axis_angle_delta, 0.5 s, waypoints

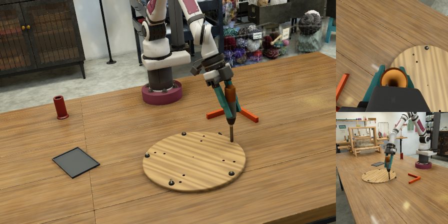R 479 113 126, 34 22 -91, 47 -88 -4, 32. Camera 1395 -280 634, -88 19 -45, 25 96 -10

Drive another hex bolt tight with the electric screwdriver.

position: 0.0 -0.2 -0.4; rotation: -0.85 -0.40 -0.34 1.4; gripper: 0.0
